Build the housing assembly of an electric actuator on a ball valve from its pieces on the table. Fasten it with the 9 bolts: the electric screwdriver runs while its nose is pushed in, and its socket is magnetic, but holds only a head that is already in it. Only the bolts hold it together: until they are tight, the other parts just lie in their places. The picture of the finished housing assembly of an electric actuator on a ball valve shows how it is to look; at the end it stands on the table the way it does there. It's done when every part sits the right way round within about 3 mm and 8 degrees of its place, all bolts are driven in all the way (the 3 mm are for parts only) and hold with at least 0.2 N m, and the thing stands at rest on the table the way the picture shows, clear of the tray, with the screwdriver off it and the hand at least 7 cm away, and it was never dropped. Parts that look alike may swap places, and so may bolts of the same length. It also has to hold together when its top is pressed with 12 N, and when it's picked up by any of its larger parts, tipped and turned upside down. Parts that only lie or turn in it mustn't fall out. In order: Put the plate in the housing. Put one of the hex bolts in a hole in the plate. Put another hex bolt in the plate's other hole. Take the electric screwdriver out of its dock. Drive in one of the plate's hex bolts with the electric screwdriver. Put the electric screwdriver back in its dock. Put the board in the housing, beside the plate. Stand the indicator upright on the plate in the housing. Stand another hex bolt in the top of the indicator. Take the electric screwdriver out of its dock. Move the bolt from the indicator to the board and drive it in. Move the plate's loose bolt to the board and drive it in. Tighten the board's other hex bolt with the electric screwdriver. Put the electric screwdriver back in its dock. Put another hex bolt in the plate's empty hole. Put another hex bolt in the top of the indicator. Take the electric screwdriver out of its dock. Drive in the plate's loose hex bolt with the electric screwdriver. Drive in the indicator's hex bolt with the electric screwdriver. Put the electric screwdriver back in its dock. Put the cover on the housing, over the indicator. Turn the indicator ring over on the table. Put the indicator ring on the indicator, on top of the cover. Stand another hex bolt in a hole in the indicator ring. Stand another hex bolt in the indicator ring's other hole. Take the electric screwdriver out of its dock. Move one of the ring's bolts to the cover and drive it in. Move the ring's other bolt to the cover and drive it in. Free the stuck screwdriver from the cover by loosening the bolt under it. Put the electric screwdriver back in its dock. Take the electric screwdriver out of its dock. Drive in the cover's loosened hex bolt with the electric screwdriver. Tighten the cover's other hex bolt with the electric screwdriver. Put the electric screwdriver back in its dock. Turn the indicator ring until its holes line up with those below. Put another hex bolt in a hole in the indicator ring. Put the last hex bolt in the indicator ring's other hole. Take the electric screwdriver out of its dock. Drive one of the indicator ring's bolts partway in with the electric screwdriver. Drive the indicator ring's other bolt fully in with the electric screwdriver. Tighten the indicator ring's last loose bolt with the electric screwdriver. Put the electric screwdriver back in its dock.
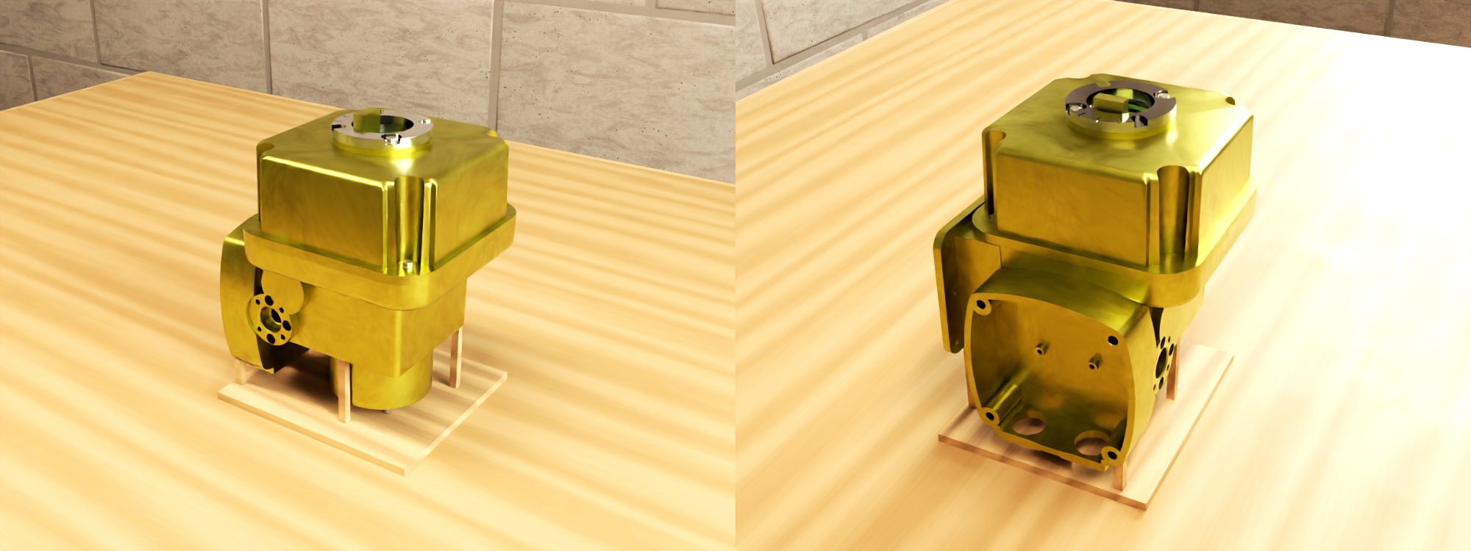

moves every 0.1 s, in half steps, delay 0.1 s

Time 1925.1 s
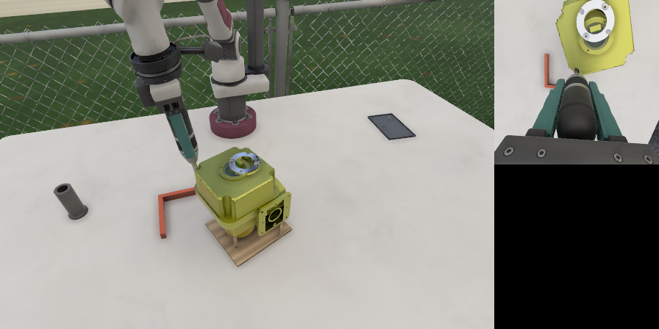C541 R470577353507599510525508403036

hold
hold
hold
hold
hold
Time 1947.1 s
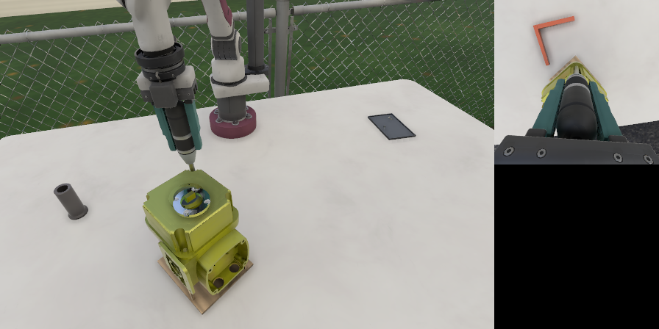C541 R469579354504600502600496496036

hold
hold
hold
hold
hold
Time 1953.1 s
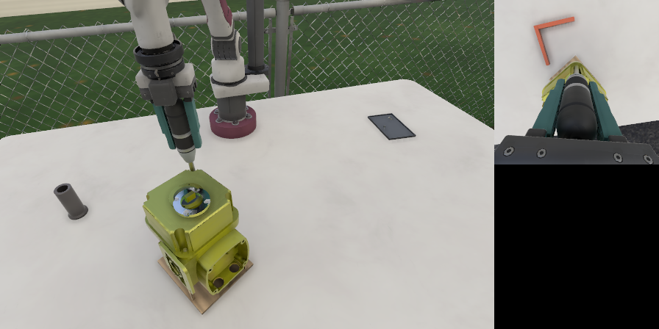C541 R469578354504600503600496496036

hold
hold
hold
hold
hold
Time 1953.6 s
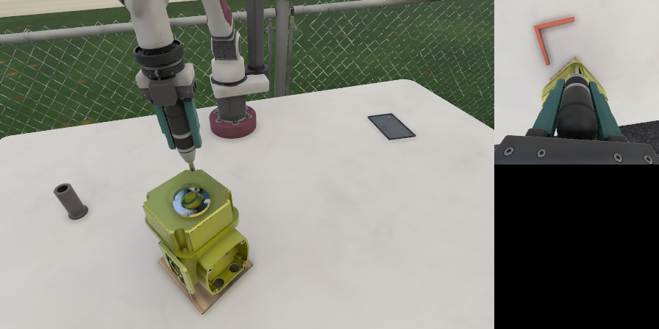C541 R469578354504600503600496496036

hold
hold
hold
hold
hold
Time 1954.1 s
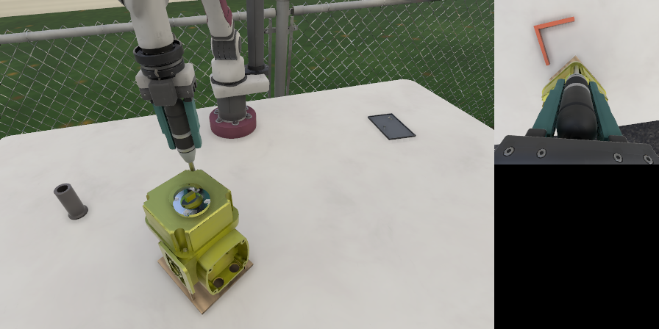C541 R469578354504600503600496496036

hold
hold
hold
hold
R507502505502500492500
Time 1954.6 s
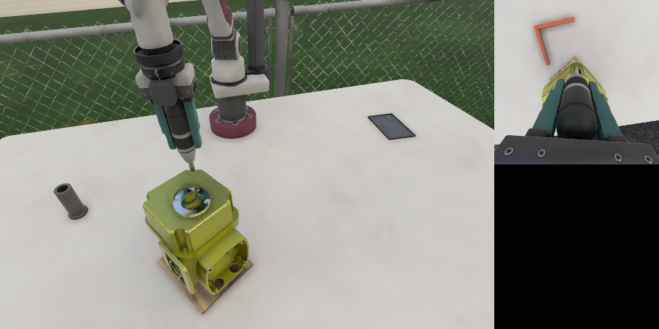C541 R469578354504600503600496496036

R507500505502500495500
hold
R505500504501500497500
hold
R505498504499500498500
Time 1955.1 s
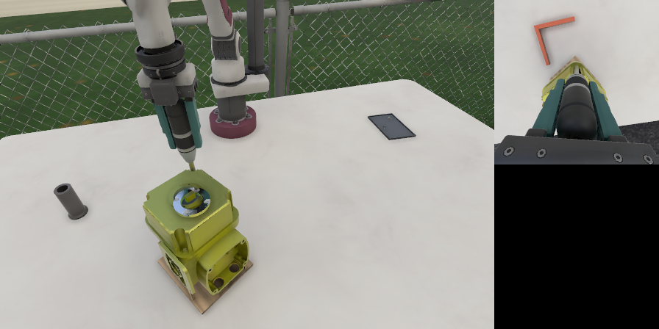C541 R469578354503600502600497496036

R504498503500500500500
R503498501500500500500
R501496502499500503500
hold
hold
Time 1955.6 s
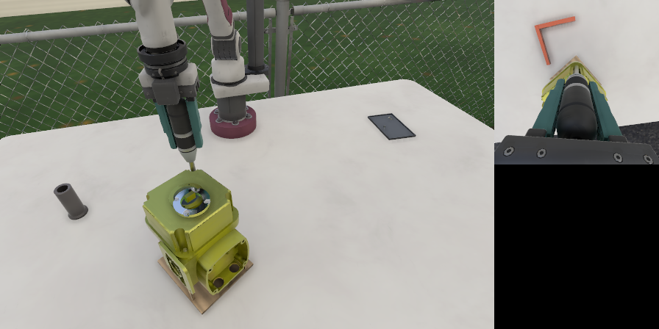C541 R470578354502600502600498497036

hold
hold
hold
hold
hold
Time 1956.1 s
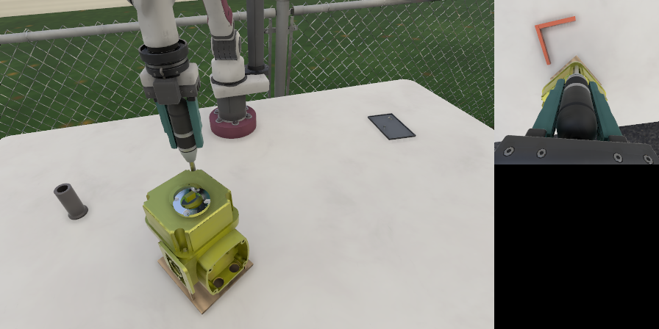C541 R470578354502600502600498497036

hold
hold
hold
hold
hold
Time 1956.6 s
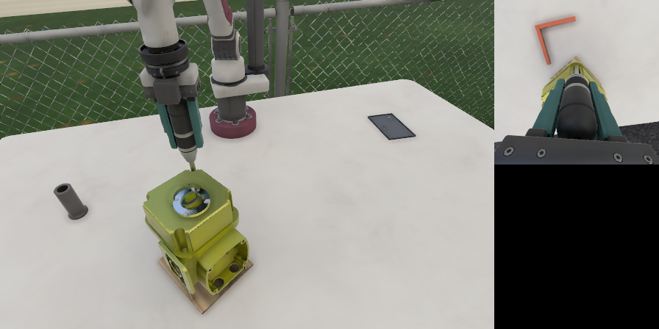C541 R470578354502600502600498497036

hold
hold
hold
hold
hold
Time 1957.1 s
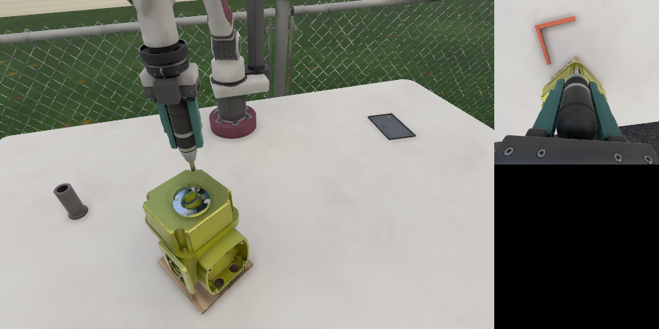C541 R470578354502600502600498497036

R500494500
R500492500
R499492503
R499490503
hold
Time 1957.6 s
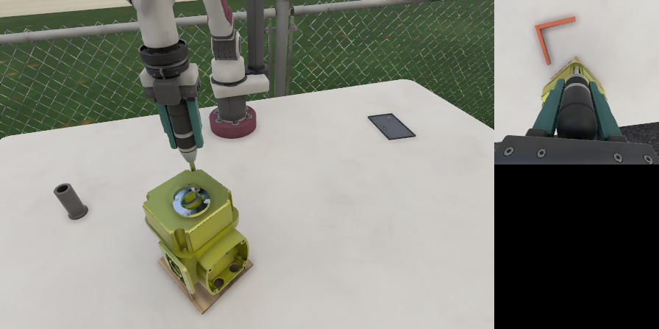C541 R470578354502600502600498497036

hold
hold
hold
hold
hold
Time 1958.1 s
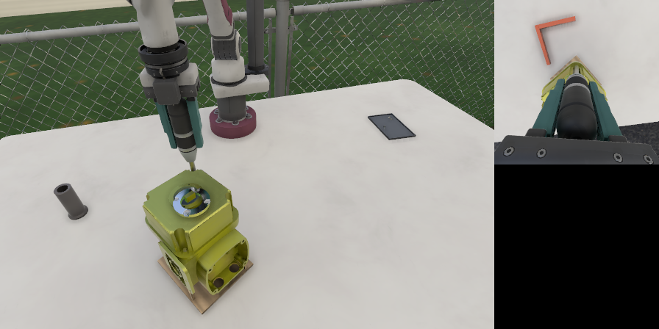C541 R469578354502600502600498497036

hold
hold
hold
hold
hold
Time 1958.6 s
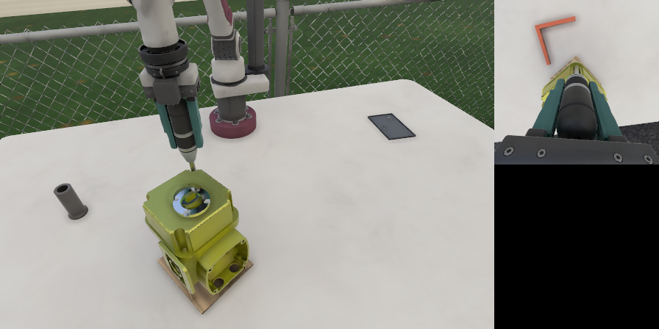C541 R469578354502600502600498497036

hold
hold
hold
hold
hold
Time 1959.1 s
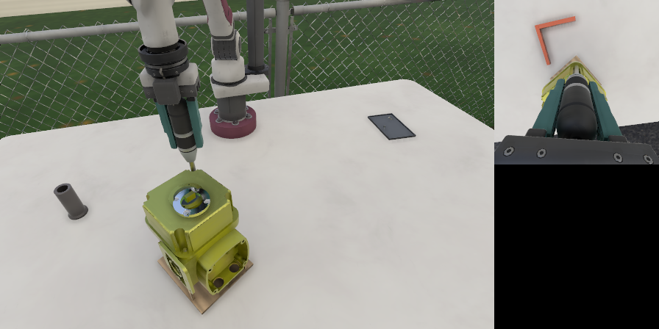C541 R469578354502600502600498497036

hold
hold
hold
hold
hold
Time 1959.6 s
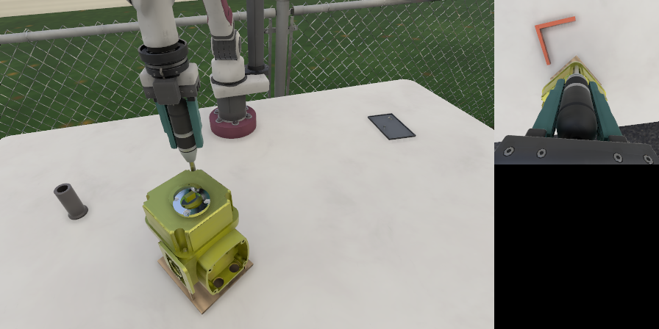C541 R470578354502600502600498497036

hold
hold
hold
hold
hold
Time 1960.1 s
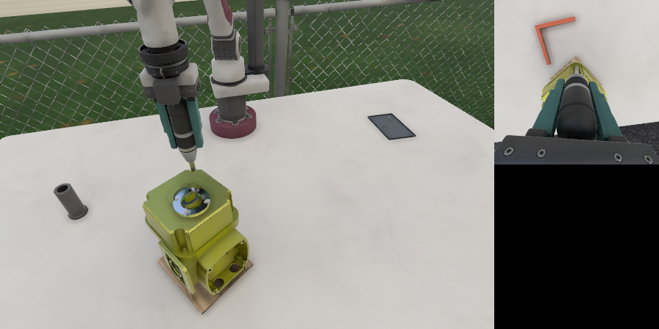C541 R470578354502600502600498497036

hold
hold
hold
hold
hold
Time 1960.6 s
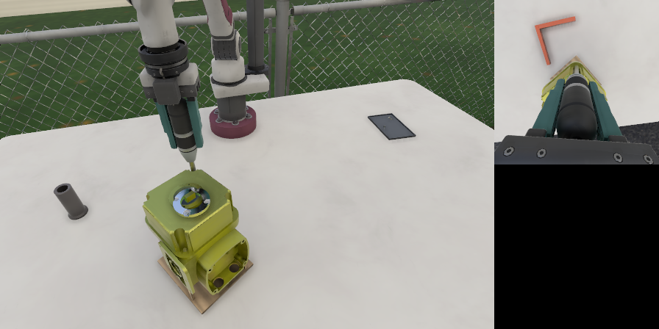C541 R469578354502600502600498497036

hold
hold
hold
hold
hold
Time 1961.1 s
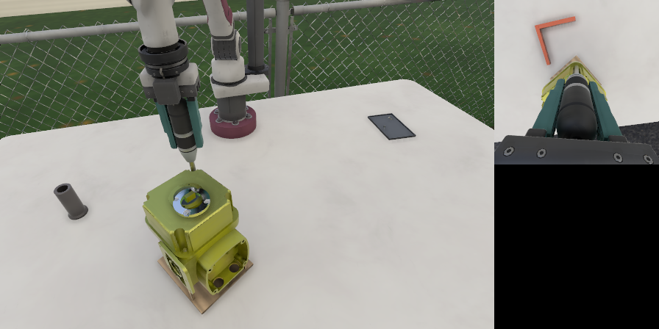C541 R469578354502600502600498497036

hold
hold
hold
hold
hold
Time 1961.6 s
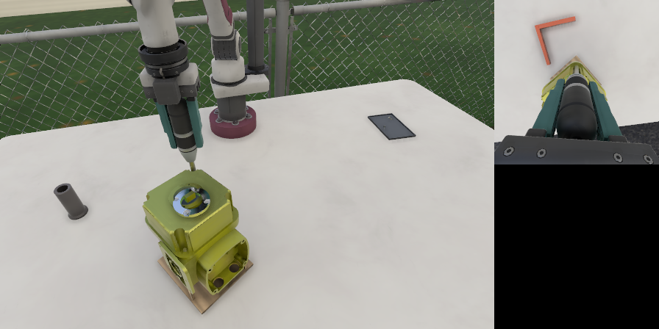C541 R469578354502600502600498497036

hold
hold
hold
hold
hold
